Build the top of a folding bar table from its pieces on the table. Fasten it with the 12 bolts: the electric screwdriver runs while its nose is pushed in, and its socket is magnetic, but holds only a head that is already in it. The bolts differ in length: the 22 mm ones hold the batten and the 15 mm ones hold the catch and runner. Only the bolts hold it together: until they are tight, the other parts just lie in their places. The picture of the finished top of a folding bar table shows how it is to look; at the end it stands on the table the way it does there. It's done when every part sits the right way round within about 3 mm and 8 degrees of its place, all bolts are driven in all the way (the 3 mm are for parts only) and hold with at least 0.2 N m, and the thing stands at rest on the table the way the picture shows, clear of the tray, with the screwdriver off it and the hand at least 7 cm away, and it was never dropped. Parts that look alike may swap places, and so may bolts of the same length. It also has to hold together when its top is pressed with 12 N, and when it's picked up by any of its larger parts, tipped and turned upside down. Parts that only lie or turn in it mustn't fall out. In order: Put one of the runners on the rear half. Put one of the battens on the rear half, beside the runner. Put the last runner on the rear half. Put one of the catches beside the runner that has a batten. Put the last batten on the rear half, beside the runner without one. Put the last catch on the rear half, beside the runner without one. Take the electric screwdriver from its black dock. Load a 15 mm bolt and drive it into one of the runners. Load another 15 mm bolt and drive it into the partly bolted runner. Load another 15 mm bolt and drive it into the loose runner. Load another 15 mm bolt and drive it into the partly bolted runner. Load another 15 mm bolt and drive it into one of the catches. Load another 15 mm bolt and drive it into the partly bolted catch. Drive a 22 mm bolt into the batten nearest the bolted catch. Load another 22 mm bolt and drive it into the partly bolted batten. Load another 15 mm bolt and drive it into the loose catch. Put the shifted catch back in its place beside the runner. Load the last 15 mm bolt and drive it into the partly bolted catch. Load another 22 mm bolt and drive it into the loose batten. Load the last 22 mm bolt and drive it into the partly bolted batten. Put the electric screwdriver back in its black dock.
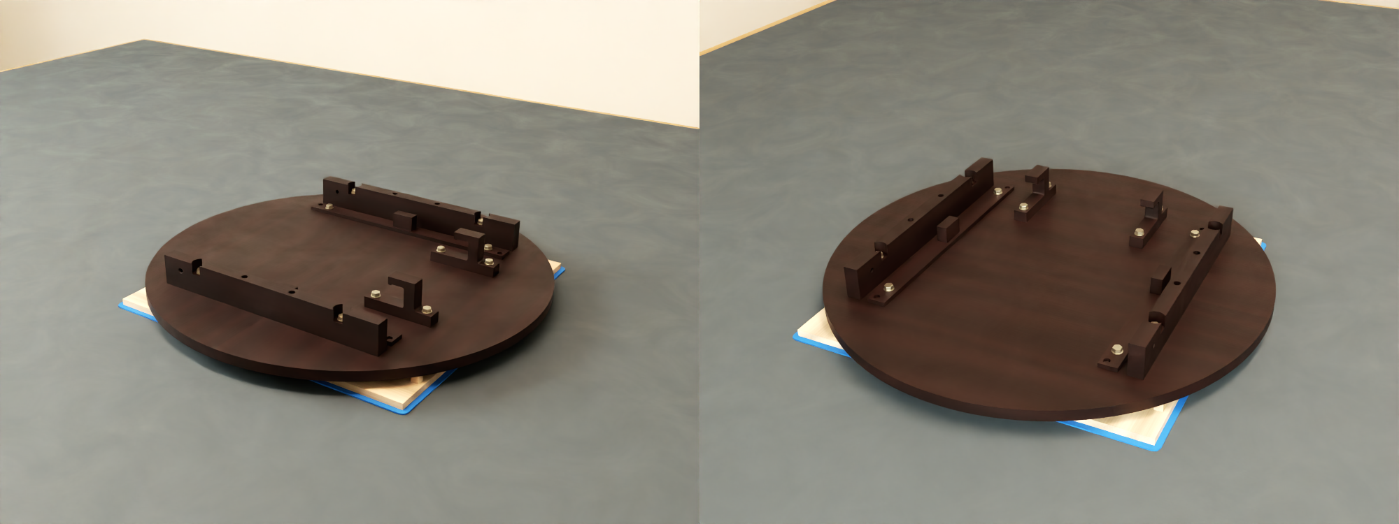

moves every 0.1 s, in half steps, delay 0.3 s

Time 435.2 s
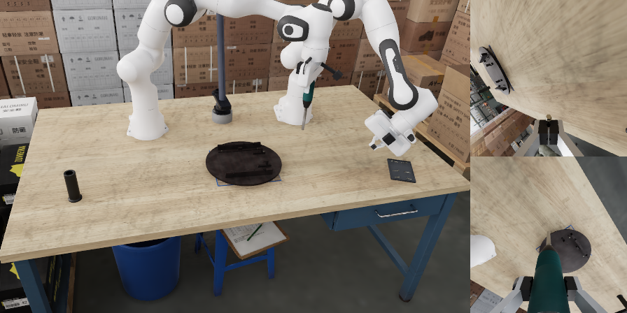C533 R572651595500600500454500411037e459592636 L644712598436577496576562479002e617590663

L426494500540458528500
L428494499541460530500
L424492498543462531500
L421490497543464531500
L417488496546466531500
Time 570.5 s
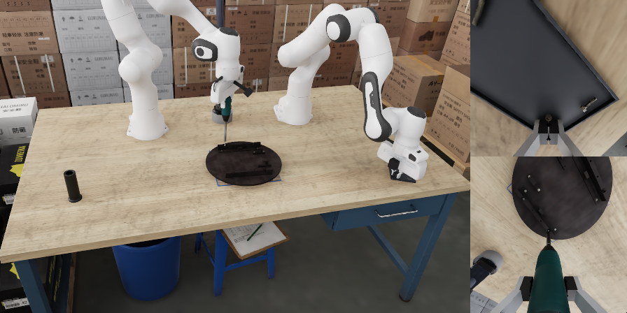C533 R497680618500600500455500411037e399573655 L670736583500600500554500416002e614604644

R500502500
R499504499
hold
R500502500
R500500500
R499500499
hold
R500500500
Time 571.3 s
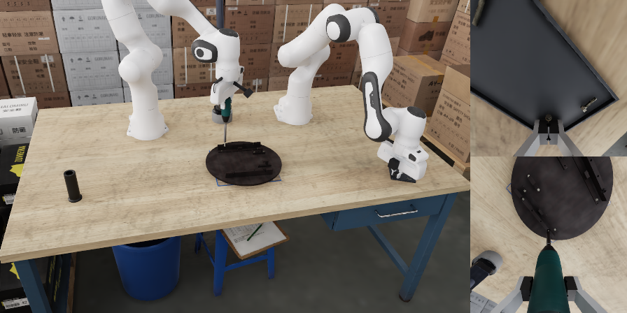C533 R497681617500600500454500411037e400573655 L670736583500600500554500416002e614604644

R500502500
R500502500
hold
hold
hold
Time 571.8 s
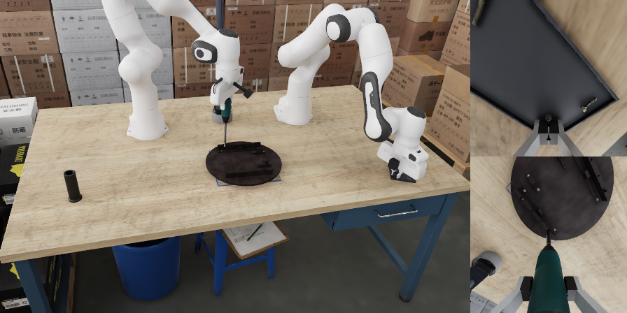C533 R497682617500600500455500411037e400573655 L670736583500600500554500416002e614604644

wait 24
L500496500
R500502500 L500482500500498500500
R500504500 L497464500500492506500
R497508500 L491448503499476517500
R497506500 L483442508501458527500
R500506500 L464442509503446533500
